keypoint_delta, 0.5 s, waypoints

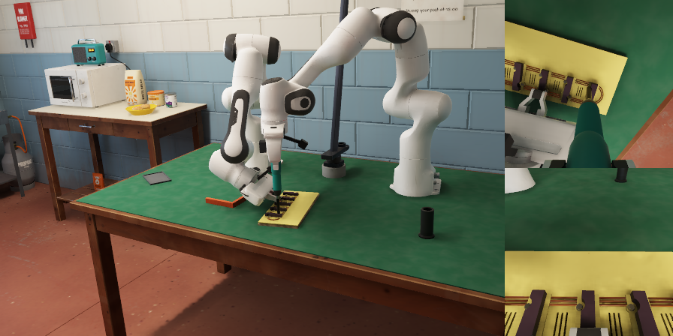R 44 687 1770, 82 49 -30, -34 0 -94, 0. L 45 524 1668, -1 100 0, -7 0 -100, 34. Camera 729, -2 30 95, 100 7 0

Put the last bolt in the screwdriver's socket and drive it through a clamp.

R501503500499500500499500500 L500505500503499533498499468
